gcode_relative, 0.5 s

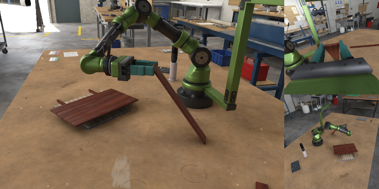R 272 218 238, -88 47 3, 47 88 0, 48. Camera 472 911 459, -22 -89 -40, -97 23 2

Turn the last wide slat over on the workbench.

G91 G1 X48.6 Y-27.6 Z-51.0 A-15.4 B-26.1 C3.6 S41.9
